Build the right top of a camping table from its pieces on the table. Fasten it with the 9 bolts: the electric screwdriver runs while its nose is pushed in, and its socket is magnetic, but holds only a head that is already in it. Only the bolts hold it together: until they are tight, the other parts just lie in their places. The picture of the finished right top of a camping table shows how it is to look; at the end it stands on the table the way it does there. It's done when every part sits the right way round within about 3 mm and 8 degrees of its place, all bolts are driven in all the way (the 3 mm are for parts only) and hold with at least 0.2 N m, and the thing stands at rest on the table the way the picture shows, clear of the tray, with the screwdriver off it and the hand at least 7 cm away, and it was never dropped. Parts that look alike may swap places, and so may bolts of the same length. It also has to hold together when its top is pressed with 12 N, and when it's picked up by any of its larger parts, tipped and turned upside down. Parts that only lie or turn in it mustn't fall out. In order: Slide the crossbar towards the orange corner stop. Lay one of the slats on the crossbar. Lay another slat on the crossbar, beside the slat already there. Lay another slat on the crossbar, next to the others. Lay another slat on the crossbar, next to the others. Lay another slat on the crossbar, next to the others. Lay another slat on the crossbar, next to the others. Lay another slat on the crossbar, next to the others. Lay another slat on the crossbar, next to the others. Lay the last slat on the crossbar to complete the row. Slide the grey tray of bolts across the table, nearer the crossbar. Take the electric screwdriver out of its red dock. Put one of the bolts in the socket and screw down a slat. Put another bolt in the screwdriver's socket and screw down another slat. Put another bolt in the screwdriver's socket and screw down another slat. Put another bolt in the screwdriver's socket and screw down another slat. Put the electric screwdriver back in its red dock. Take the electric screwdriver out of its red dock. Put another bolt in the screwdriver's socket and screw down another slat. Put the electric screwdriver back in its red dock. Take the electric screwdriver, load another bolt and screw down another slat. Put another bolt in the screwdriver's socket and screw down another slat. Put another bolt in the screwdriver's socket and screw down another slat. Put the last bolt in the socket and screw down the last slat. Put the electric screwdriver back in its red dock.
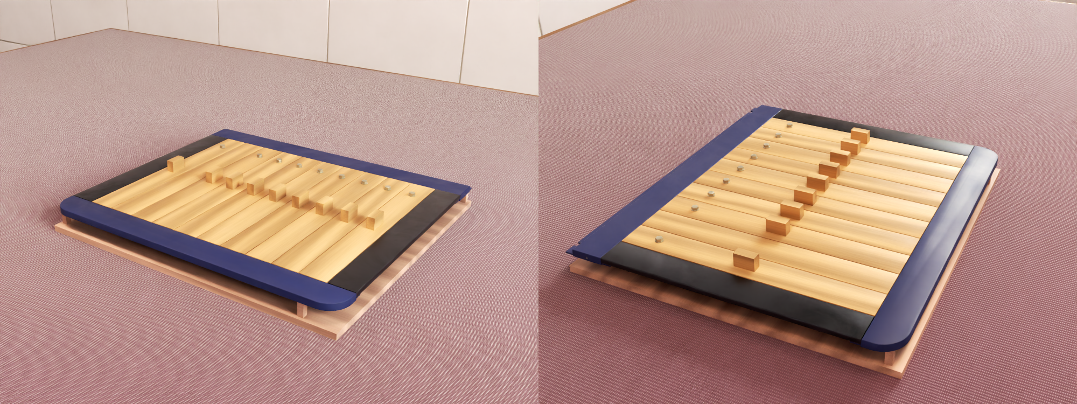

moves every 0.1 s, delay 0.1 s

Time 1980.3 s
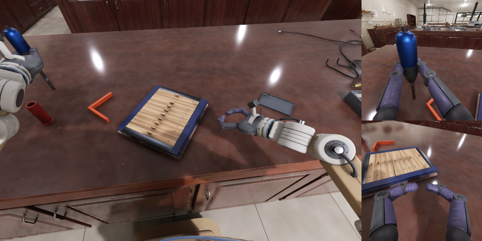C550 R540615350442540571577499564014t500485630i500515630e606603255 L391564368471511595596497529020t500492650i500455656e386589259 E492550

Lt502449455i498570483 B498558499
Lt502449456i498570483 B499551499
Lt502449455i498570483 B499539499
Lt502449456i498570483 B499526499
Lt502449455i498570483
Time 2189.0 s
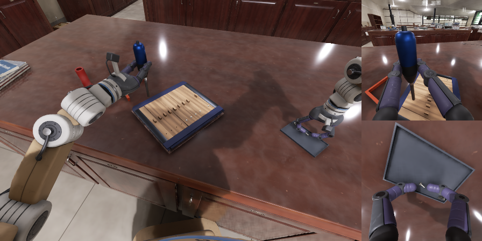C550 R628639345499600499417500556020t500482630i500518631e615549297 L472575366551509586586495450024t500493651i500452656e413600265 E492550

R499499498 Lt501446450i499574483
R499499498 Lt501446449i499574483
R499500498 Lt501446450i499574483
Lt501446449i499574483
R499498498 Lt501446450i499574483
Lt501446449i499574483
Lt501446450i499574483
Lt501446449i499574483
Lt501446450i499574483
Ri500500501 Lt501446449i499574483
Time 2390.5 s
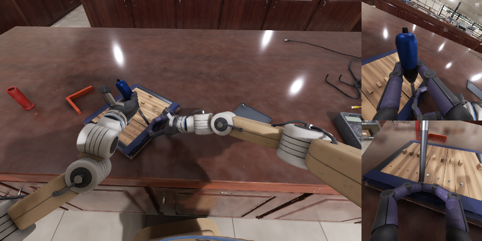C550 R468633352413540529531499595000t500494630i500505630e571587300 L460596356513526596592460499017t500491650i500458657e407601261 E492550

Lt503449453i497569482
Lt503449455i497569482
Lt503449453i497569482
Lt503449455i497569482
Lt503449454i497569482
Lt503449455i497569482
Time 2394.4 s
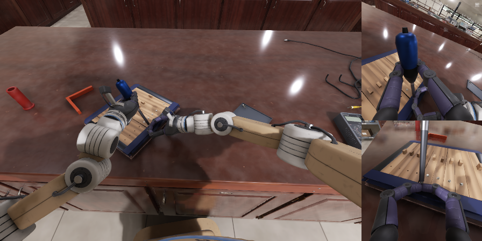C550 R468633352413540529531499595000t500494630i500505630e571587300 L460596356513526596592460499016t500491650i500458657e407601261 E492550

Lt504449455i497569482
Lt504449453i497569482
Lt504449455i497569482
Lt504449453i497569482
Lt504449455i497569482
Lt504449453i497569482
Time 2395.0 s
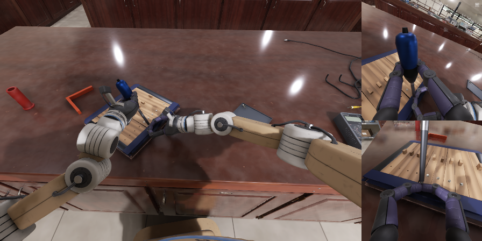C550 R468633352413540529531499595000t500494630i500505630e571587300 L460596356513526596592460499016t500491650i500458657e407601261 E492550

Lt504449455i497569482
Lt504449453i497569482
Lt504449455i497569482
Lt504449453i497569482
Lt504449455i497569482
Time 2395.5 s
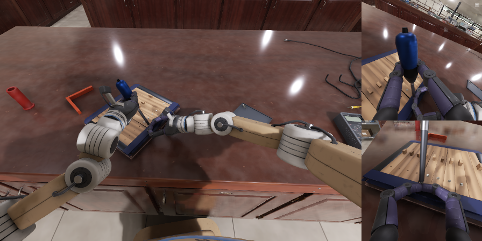C550 R468633352413540529531499595000t500494630i500505630e571587300 L460596356513526596592460499016t500491650i500458657e407601261 E492550

Lt504449453i497569482
Lt504449455i497569482
Lt504449453i497569482
Lt504449455i497569482
Lt504449453i497569482
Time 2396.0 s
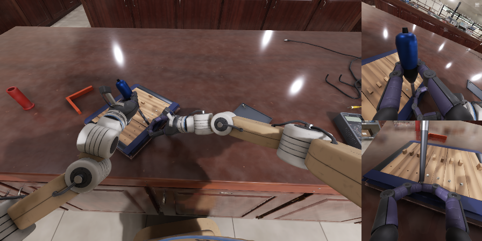C550 R468633352413540529531499595000t500494630i500505630e571587300 L460596356513526596592460499016t500491650i500458657e407601261 E492550

Lt504449455i497569482
Lt504449453i497569482
Lt504449455i497569482
Lt504449453i497569482
Lt504449455i497569482
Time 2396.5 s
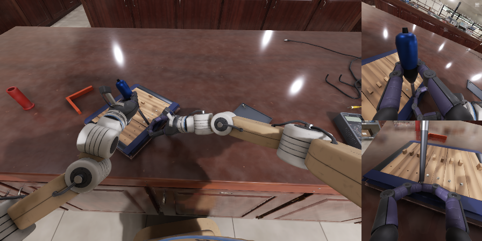C550 R468633352413540529531499595000t500494630i500505630e571587300 L460596356513526596592460499016t500491650i500458657e407601261 E492550

Lt504449453i497569482
Lt504449455i497569482
Lt504449453i497569482
Lt504449455i497569482
Lt504449453i497569482
Lt504449455i497569482
L501498498t504449453i497569482
L501499498t504449455i497569482
Lt504449453i497569482
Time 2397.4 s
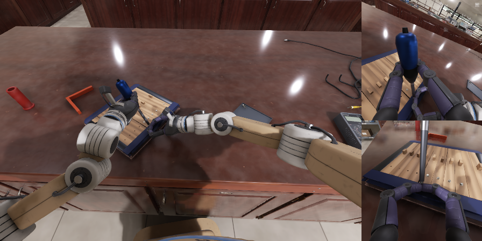C550 R468633352413540529531499595000t500494630i500505630e571587300 L460596356513526596592460499016t500491650i500458657e407601261 E492550

L501499499t504449455i497569482
L502499499t504449453i497569482
L502499498t504449455i497569482
L501499498t504449453i497569482
Lt504449455i497569482
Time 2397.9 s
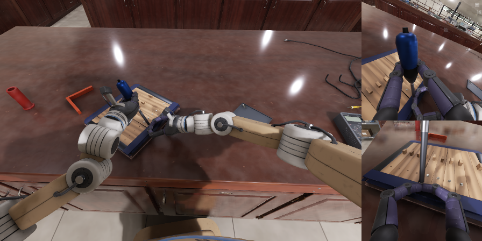C550 R469633352413540529531499595000t500494630i500505630e571587300 L461596356513526596592460499016t500491650i500458657e408601261 E492550

Lt504449453i497569482
Lt504449455i497569482
Lt504449453i497569482
Lt504449455i497569482
Lt504449453i497569482
Lt504449455i497569482
Lt504449453i497569482
Lt504449455i497569482
Lt504449453i497569482
Lt504449455i497569482
Lt504449453i497569482
Lt504449455i497569482
Lt504449453i497569482
Lt504449455i497569482
Lt504449453i497569482
Lt504449455i497569482
Lt504449453i497569482
Lt504449455i497569482
Lt504449453i497569482
Lt504449455i497569482
Lt504449453i497569482
Lt504449455i497569482
Lt504449453i497569482
Lt504449455i497569482
Lt504449453i497569482
Lt504449455i497569482
Lt504449453i497569482
Lt504449455i497569482
Lt504449453i497569482
Lt504449455i497569482
Lt504449453i497569482
Lt504449455i497569482
Lt504449453i497569482
Lt504449455i497569482
Lt504449453i497569482
Lt504449455i497569482
Lt504449453i497569482
Lt504449455i497569482
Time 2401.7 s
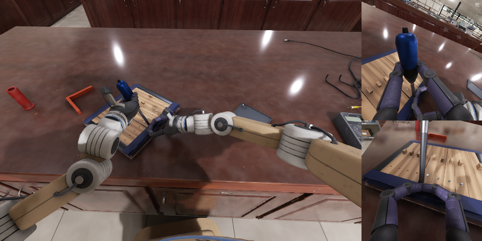C550 R469633352413540529531499595000t500494630i500505630e571587300 L461596356513526596592460499016t500491650i500458657e407601261 E492550

Lt504449453i497569482
L501500499t504449455i497569482
L501501499t504449453i497569482
L502502498t504449455i497569482
L502503498t504449453i497569482e500499501
L503504498t504449455i497569482
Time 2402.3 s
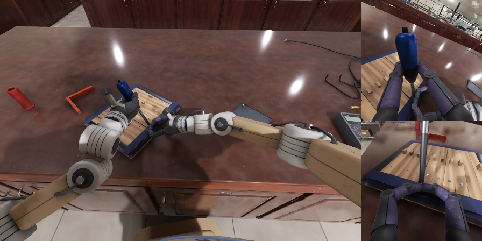C550 R469633352413540529531499595000t500494630i500505630e571587300 L461597356513526596592461498016t500491650i500458657e408601261 E492550

L502504498t504449453i496569482
Lt504449455i496569482
Lt504449453i496569482
L502502498t504449455i496569482
Lt504449453i496569482
L501500498t504449455i496569482
L500497498t504449453i496569482
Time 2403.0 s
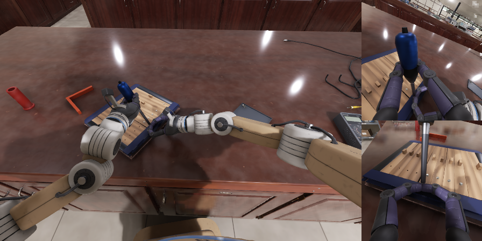C550 R469633353413540529531499595000t500494630i500505630e571587300 L461597356513526596592461498016t500491650i500458657e408601261 E492550

Lt504449455i496569482
L500499499t504449453i496569482
Rt500502498i500496498 Lt504449455i496569482
Lt504449453i496569482
Lt504449455i496569482
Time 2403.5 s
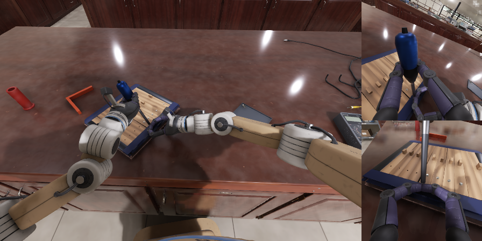C550 R469633353413540529531499595000t500494630i500504629e571587300 L461597356513526596592461499016t500491650i500458657e407601261 E492550

Lt504449453i496569482
L501499498t504449455i496569482
Lt504449453i496569482
Lt504449455i496569482
Lt504449453i496569482
Lt504449455i496569482
Lt504449453i496569482
Lt504449455i496569482
Lt504449454i496569482
Lt504449455i496569482
Lt504449453i496569482
Lt504449455i496569482
Lt504449453i496569482
Lt504449455i496569482
Lt504449453i496569482
Lt504449455i496569482
Lt504449454i496569482
Lt504449455i496569482
Lt504449453i496569482
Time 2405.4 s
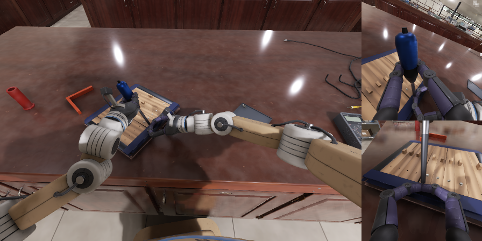C550 R469633353413540529531499595000t500494630i500504629e571587300 L461597356513526596592461499016t500491650i500458657e407601261 E492550

Lt504449455i496569482
Lt504449453i496569482
Lt504449455i496569482
Lt504449454i496569482
Lt504449455i496569482
Lt504449454i496569482
Lt504449455i496569482
Lt504449453i496569482
Lt504449455i496569482
Lt504449453i496569482
Lt504449455i496569482
Lt504449453i496569482
Lt504449455i496569482
Lt504449454i496569482
Lt504449455i496569482
Lt504449453i496569482
Lt504449455i496569482
Lt504449453i496569482
Lt504449455i496569482
Lt504449454i496569482
Lt504449455i496569482
Lt504449454i496569482
Lt504449455i496569482
Lt504449453i496569482
Lt504449455i496569482
Lt504449453i496569482
Lt504449455i496569482
Lt504449453i496569482
Lt504449455i496569482
Lt504449454i496569482
Lt504449455i496569482
Lt504449453i496569482
Lt504449455i496569482
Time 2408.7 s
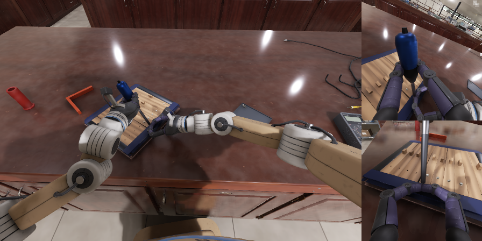C550 R469633353413540529531499595000t500494630i500504629e571587300 L461597356513526596592461499016t500491650i500458657e407601261 E492550

Lt504449453i496569482
Lt504449455i496569482
Lt504449454i496569482
Lt504449455i496569482
Lt504449454i496569482
Lt504449455i496569482
Lt504449453i496569482
Lt504449455i496569482
Lt504449453i496569482
Lt504449455i496569482
Lt504449454i496569482
Lt504449455i496569482
Lt504449454i496569482
Lt504449455i496569482
Lt504449453i496569482
Lt504449455i496569482
L501499498t504449453i496569482
L501499497t504449455i496569482
Lt504449454i496569482
L500500497t504449455i496569482
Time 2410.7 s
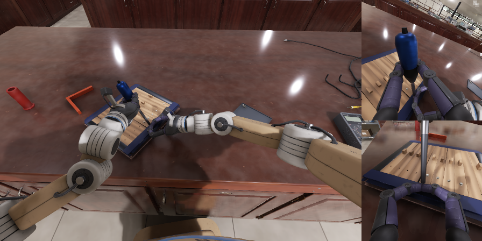C550 R469633353413540529531499595000t500494630i500504629e571587300 L461597356513526596592461499016t500491650i500458657e407601261 E492550

Lt504449454i496569482
Lt504449455i496569482
Lt504449453i496569482
Lt504449455i496569482
Lt504449453i496569482
Lt504449455i496569482
Lt504449454i496569482
Lt504449455i496569482
Lt504449454i496569482
Lt504449455i496569482
Lt504449453i496569482
Lt504449455i496569482
Lt504449453i496569482
Lt504449455i496569482
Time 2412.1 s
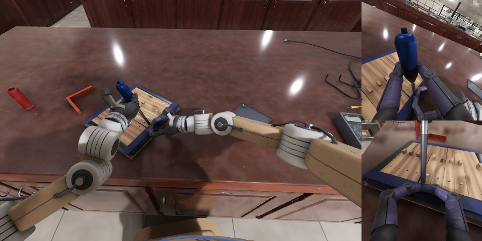C550 R469633353413540529531499595000t500494630i500504629e571587300 L461597355513526596592460499016t500491650i500458657e407601261 E492550

Lt504449454i496569482
Lt504449455i496569482
Lt504449454i496569482
Lt504449455i496569482
Lt504449454i496569482
Lt504449455i496569482
Lt504449453i496569482
Lt504449455i496569482
Lt504449453i496569482
Lt504449455i496569482
Lt504449454i496569482
Lt504449455i496569482
Lt504449454i496569482
Lt504449455i496569482
Lt504449454i496569482
Lt504449455i496569482
Lt504449453i496569482
Lt504449455i496569482
Lt504449453i496569482
Lt504449455i496569482
Lt504449454i496569482
Lt504449455i496569482
Lt504449454i496569482
Lt504449455i496569482
Lt504449454i496569482
Lt504449455i496569482
Lt504449453i496569482
Lt504449455i496569482
Lt504449453i496569482
Lt504449455i496569482
Lt504449454i496569482
Lt504449455i496569482
Lt504449454i496569482
Lt504449455i496569482
Lt504449454i496569482
Lt504449455i496569482
L501499498t504449454i496569482
L501498498t504449455i496569482
L500497498t504449453i496569482
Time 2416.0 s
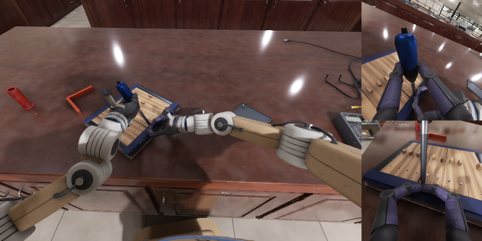C550 R469633353413540529531499595000t500494630i500504629e571587300 L461597355513526596592461499016t500491650i500458657e407601261 E492550

L500497499t504449455i496569482
L500496499t504449453i496569482
L500496499t504449455i496569482
L499496499t504449454i496569482
Lt504449455i496569482
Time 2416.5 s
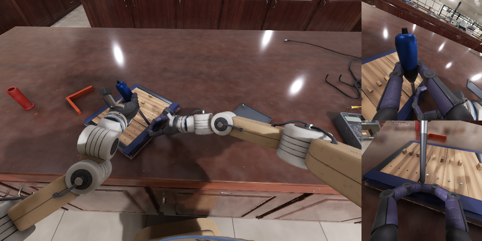C550 R469633352413540529531499595000t500494630i500503629e571587300 L460596355513526596592460499016t500491650i500458657e407601261 E492550

Lt504449454i496569482
Lt504449455i496569482
Lt504449454i496569482
Lt504449455i496569482
Lt504449453i496569482
Lt504449455i496569482
Lt504449453i496569482
Lt504449455i496569482
Lt504449454i496569482
Lt504449455i496569482
Lt504449454i496569482
Lt504449455i496569482
Lt504449453i496569482
Lt504449455i496569482
Lt504449453i496569482
Lt504449455i496569482
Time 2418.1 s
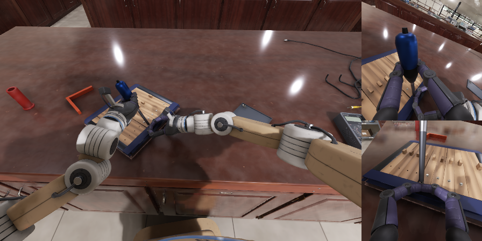C550 R469633352413540529531499595000t500494630i500503629e571587300 L460596355513526596592460499016t500491650i500458657e407601261 E492550

Lt504449454i496569482
Lt504449455i496569482
Lt504449454i496569482
Lt504449455i496569482
Lt504449453i496569482
Lt504449455i496569482
Lt504449453i496569482
Lt504449455i496569482
Lt504449454i496569482
Lt504449455i496569482
Lt504449454i496569482
Lt504449455i496569482
Lt504449453i496569482
Lt504449455i496569482
Lt504449453i496569482
Lt504449455i496569482
Lt504449454i496569482
Lt504449455i496569482
Lt504449454i496569482
Lt504449455i496569482
Lt504449453i496569482
Lt504449455i496569482
Lt504449453i496569482
Lt504449455i496569482
Lt504449454i496569482
Lt504449455i496569482
Lt504449454i496569482
Lt504449455i496569482
Lt504449453i496569482
Lt504449455i496569482
Lt504449453i496569482
Lt504449455i496569482
L501497499t504449454i496569482
L500496499t504449455i496569482
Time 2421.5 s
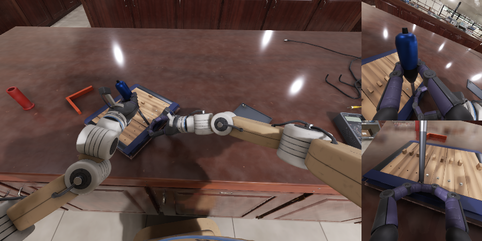C550 R469633352413540529531499595000t500494630i500503629e571587300 L460596355513526596592460499016t500491650i500458657e407601261 E492550

L500495499t504449454i496569482
L500495499t504449455i496569482
L499494499t504449454i496569482
L499493499t504449455i496569482
L499494499t504449453i496569482
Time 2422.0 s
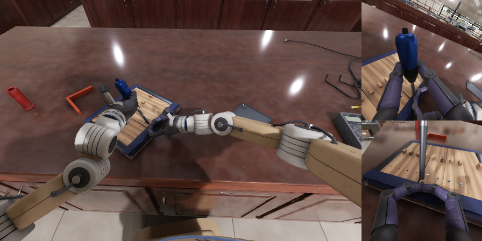C550 R469633352413540529531499595000t500494630i500503629e571587300 L460594356513526596592460499016t500491650i500458657e407601261 E492550

L499494499t504449455i496569482
Lt504449453i496569482
Lt504449455i496569482
Lt504449454i496569482
Lt504449455i496569482
Lt504449454i496569482
Lt504449455i496569482
Lt504449454i496569482
Lt504449455i496569482
Lt504449453i496569482
Lt504449455i496569482
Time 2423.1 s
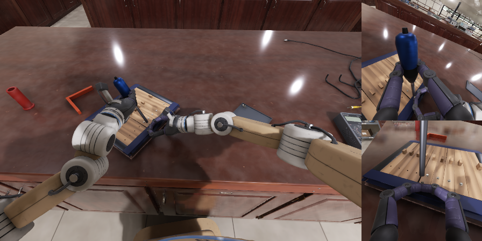C550 R469633352413540529531499595000t500494630i500503629e571587300 L459593356513526596592460499016t500491650i500458657e406600262 E492550

Lt504449453i496569482
Lt504449455i496569482
Lt504449454i496569482
Lt504449455i496569482
Lt504449454i496569482
Lt504449455i496569482
Lt504449454i496569482
Lt504449455i496569482
Lt504449453i496569482
Lt504449455i496569482
Lt504449453i496569482
Lt504449455i496569482
Lt504449454i496569482
Lt504449455i496569482
Lt504449454i496569482
Lt504449455i496569482
Lt504449454i496569482
Lt504449455i496569482
Lt504449453i496569482
Lt504449455i496569482
Lt504449453i496569482
Lt504449455i496569482
Lt504449454i496569482
Lt504449455i496569482
Lt504449454i496569482
Lt504449455i496569482
Lt504449454i496569482
Lt504449455i496569482
Lt504449454i496569482
Lt504449455i496569482
Lt504449453i496569482
Lt504449455i496569482
Lt504449453i496569482
Lt504449455i496569482
Lt504449454i496569482
Lt504449455i496569482
Lt504449454i496569482
Lt504449455i496569482
Lt504449454i496569482
Lt504449455i496569482
Lt504449454i496569482
Lt504449455i496569482
Lt504449453i496569482
Lt504449455i496569482
Lt504449453i496569482
Lt504449455i496569482
Lt504449454i496569482
Lt504449455i496569482
Lt504449454i496569482
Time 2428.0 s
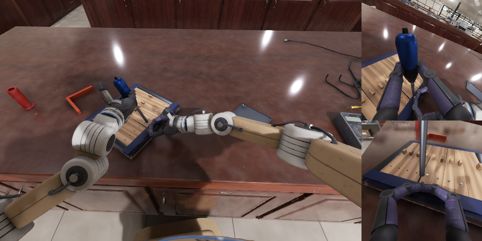C550 R469633352413540529531499595000t500494630i500503629e571587300 L459593356513526596592460499016t500491650i500458657e406600262 E492550

Lt504449455i496569482
Lt504449454i496569482
Lt504449455i496569482
Lt504449454i496569482
Lt504449455i496569482
Lt504449453i496569482
Lt504449455i496569482
Lt504449453i496569482
Lt504449455i496569482
Lt504449454i496569482
Lt504449455i496569482
Lt504449454i496569482
Lt504449455i496569482
Lt504449454i496569482
Lt504449455i496569482
Lt504449454i496569482
Lt504449455i496569482
Lt504449453i496569482
Lt504449455i496569482
Lt504449453i496569482
Lt504449455i496569482
Lt504449454i496569482
Lt504449455i496569482
Lt504449454i496569482
Lt504449455i496569482
Lt504449454i496569482
Lt504449455i496569482
Lt504449454i496569482
Lt504449455i496569482
Lt504449454i496569482
Lt504449455i496569482
Lt504449453i496569482
Lt504449455i496569482
Lt504449453i496569482
Lt504449455i496569482
Lt504449454i496569482
Lt504449455i496569482
Lt504449454i496569482
Lt504449455i496569482
Lt504449454i496569482
Lt504449455i496569482
Lt504449454i496569482
Lt504449455i496569482
Lt504449454i496569482
Lt504449455i496569482
Lt504449454i496569482
Lt504449455i496569482
Lt504449453i496569482
Lt504449455i496569482
Lt504449453i496569482
Lt504449455i496569482
Lt504449454i496569482
Lt504449455i496569482
Lt504449454i496569482
Lt504449455i496569482
Lt504449454i496569482
L501498499499499501500t504449455i496569482
L501498500t504449454i496569482
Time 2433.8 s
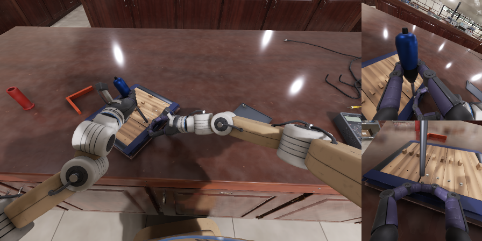C550 R469633352413540529531499595000t500494630i500503629e571587300 L459593356513526596592460499016t500491650i500458657e406600262 E492550

L502498502497498501500t504449455i496569482e504496509
L502499505495497502500t504449454i496569482
L504499507493496503500t504449455i496569482
L505499508492496503500t504449454i496569482
L505499509491496503500t504449455i496569482
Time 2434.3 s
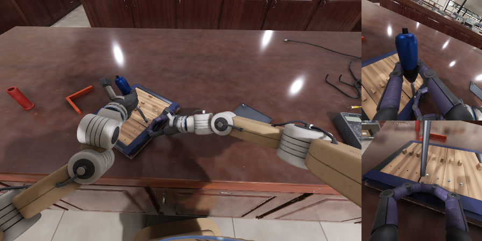C550 R469633352413540529531499595000t500494629i500503629e571587300 L460594358508533594593463505016t500491650i500458657e410598267 E492550

L504500509491495503500t504449453i496569482
L504501509491495503500t504449455i496569482
L503501509491495503500t504449453i496569482
L503500508491496503500t504449455i496569482
L503500507492496503500t504449454i496569482
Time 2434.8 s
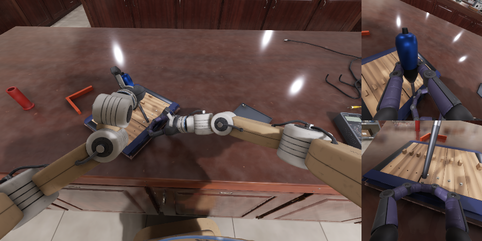C550 R469633352413540529531499595000t500494630i500503629e571587300 L462595363498548588593469518016t500491650i500458657e418592276 E492550

L502500505494497502500t504449455i496569482
L501499502496498502500t504449454i496569482
Lt504449455i496569482
L500498499t504449454i496569482
Lt504449455i496569482
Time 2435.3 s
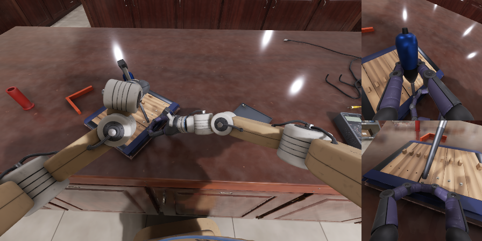C550 R468633352413539529531499595000t500494630i500503629e571587300 L463596366493556583593475525016t500491650i500458657e423589280 E492550

Lt504449454i496569482
Lt504449455i496569482
Lt504449453i496569482
Lt504449455i496569482
Lt504449453i496569482
Lt504449455i496569482
Lt504449454i496569482
Lt504449455i496569482
Lt504449454i496569482
Lt504449455i496569482
Lt504449454i496569482
Lt504449455i496569482
Lt504449454i496569482
Lt504449455i496569482
Lt504449454i496569482
Lt504449455i496569482
Lt504449454i496569482
Lt504449455i496569482
Lt504449454i496569482
Lt504449455i496569482
Lt504449453i496569482
Lt504449455i496568482
Lt504449453i496569482
Lt504449455i496569482
Lt504449454i496569482
Lt504449455i496569482
Lt504449454i496569482
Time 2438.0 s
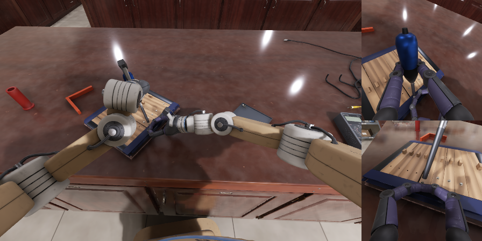C550 R469633352413539529531499595000t500494630i500503629e571587300 L463596366493556583593475525016t500491650i500458657e424589279 E492550

Lt504449455i496569482
Lt504449454i496569482
Lt504449455i496568482
Lt504449454i496569482
Lt504449455i496569482
Lt504449454i496569482
Lt504449455i496568482
Lt504449454i496569482
Lt504449455i496569482
Lt504449454i496569482
Lt504449455i496568482
Lt504449453i496569482
Lt504449455i496569482
Lt504449454i496569482
Lt504449455i496569482
Lt504449454i496569482
Lt504449455i496569482
Lt504449454i496569482
Lt504449455i496569482
Lt504449454i496569482
Lt504449455i496568482
Lt504449454i496569482
Lt504449455i496569482
Lt504449454i496569482
Lt504449455i496569482
L501499497t504449454i496569482
L501500496t504449455i496568482
L501501497t504449454i496569482
L501501497t504449455i496569482
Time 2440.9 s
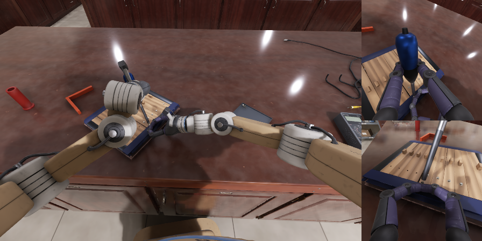C550 R468633352413539529531499595000t500494630i500503629e571587300 L463597366493556583593475525016t500491650i500458657e423589279 E492550

Lt504449454i496569482
L501499497t504449455i496568482
Lt504449454i496569482
Lt504449455i496569482
Lt504449454i496569482
Lt504449455i496569482
Lt504449453i496569482
Lt504449455i496568482
Lt504449453i496569482
Lt504449455i496569482
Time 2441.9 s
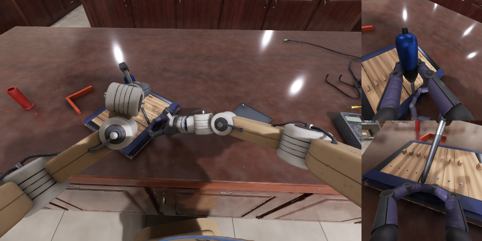C550 R469633352413539529531499595000t500494630i500503629e571587300 L463598365493556583593475525016t500491650i500458657e423589279 E492550

Lt504449454i496569482
Lt504449455i496569482
Lt504449454i496569482
Lt504449455i496569482
Lt504449454i496569482
Lt504449455i496568482
Lt504449454i496568482
Lt504449455i496569482
Lt504449454i496569481
Lt504449455i496569481
Lt504449454i496569481
Lt504449455i496568481
Lt504449453i496568481
Lt504449455i496568481
Lt504449453i496568481
Lt504449455i496568481
Lt504449453i496568481
Lt504449455i496568481
Lt504449453i496568481
Lt504449455i496568481
Lt504449454i496568481
Lt504449455i496568481
Lt504449454i496568481
Lt504449455i496568481
Lt504449454i496568481
Lt504449455i496568481
Lt504449454i496568481
Lt504449455i496568481
Lt504449454i496568481
Lt504449455i496568481
Lt504449454i496568481
Lt504449455i496568481
Lt504449454i496568481
Lt504449455i496568481
Lt504449454i496568481
Lt504449455i496568481
Lt504449454i496568481
Lt504449455i496568481
Lt504449454i496568481
Lt504449455i496568481
Lt504449454i496568481
Lt504449455i496568481
Lt504449454i496568481
L500498498t504449455i496568481
L500499498t504449454i496568481
Lt504449455i496568481
L500499498t504449454i496568481
Lt504449455i496568481
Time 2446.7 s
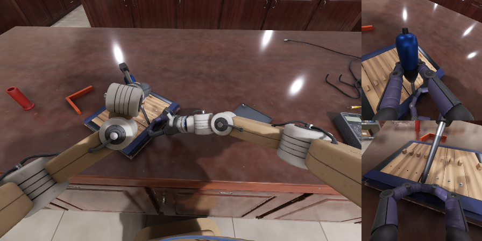C550 R469633352413540529531499595000t500494630i500503629e571587300 L463598365493556583593475525015t500491650i500459657e423589279 E492550

Lt504449454i496568481
Lt504449455i496568481
Lt504449454i496568481
Lt504449455i496568481
Lt504449454i496568481
Lt504449455i496568481
Lt504449454i496568481
Lt504449455i496568481
Lt504449454i496568481
Lt504449455i496568481
Lt504449454i496568481
Lt504449455i496568481
Lt504449454i496568481
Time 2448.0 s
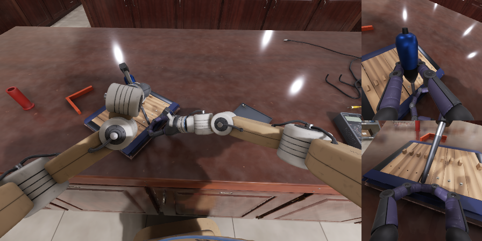C550 R469633352413540529531499595000t500494629i500503629e571587300 L463598365493556583594475525015t500491650i500459657e423589279 E492550

Lt504449455i496568481
Lt504449454i496568481
Lt504449455i496568481
Lt505449454i496568481
Lt504449455i496568481
Lt505449454i496568481
Lt504449455i496568481
Lt505449454i496568481
Lt504449455i496568481
Lt505449454i496568481
Lt504449455i496568481
Lt505449454i496568481
Lt504449455i496568481
Lt505449454i496568481
Lt504449455i496568481
Lt505449454i496568481
Lt504449455i496568481
Lt505449454i496568481
Lt504449456i496568481
Lt505449454i496568481
Lt504449456i496568481
Lt505449454i496567481
Lt504449456i496567481
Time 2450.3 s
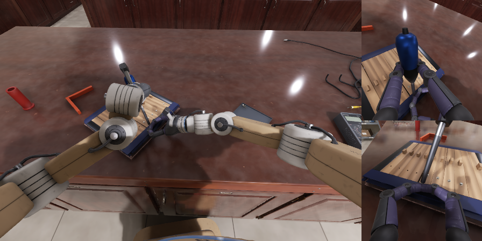C550 R469633352413540529531499595000t500494629i500503629e571587300 L463598365493556583594475525015t500491650i500459657e423589279 E492550

Lt505449454i496567481
Lt505449455i496567481
Lt505449454i496567481
Lt505449456i496567482
Lt505449454i496567482
Lt505449456i496567482
Lt505449454i496567481
Lt505449456i496568481
Lt505449454i496568481
Lt505449456i496567481
Lt505449454i496567481
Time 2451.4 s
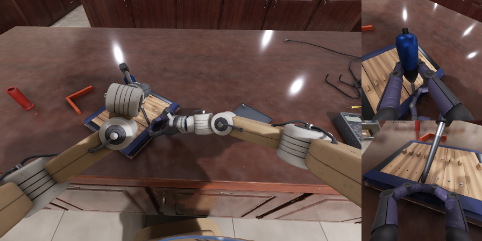C550 R469633352413540529531499595000t500494629i500503629e571587300 L463598365493556583594475525015t500491650i500460657e423589279 E492550

Lt505449456i496567481
Lt505449454i496567481
Lt505449456i496567481
Lt505449454i496567481
L501498497501503499500t505449456i496567481
L501498497501506497500t505449454i496567482
L500498496502507497500t505449456i496567482
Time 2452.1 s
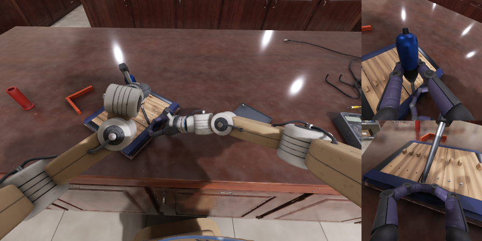C550 R469633352413540529531499595000t500494629i500503629e571587300 L464598365496555583594474522015t500491650i500460657e423590278 E492550

L500498496503507497500t505449454i496567482
L500498497503508497500t505449456i496567481
L500498497502508497500t504450457i496563485
Rt500503499 L499497497503507497500t504450456i496566483e517515479
Rt500504498i500496498 L499497497503506497500t504449454i496566482
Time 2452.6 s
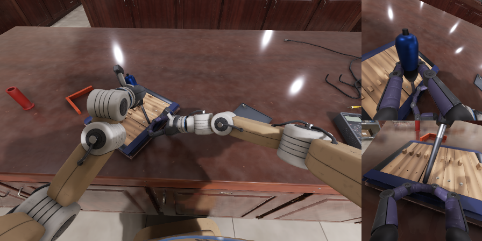C550 R469633352413540529531499595000t500494629i500503629e571587300 L464598364510552585594468508015t500491650i500459657e429601267 E492550

Ri500495498 L499498497502504498500t504449456i496566482
Rt500504497i500494497 Lt504449454i496566482
Rt500505497i500493496 Lt504450456i496567482
Lt504449455i496566482
Rt500506496i500492495 Lt504450456i496566482
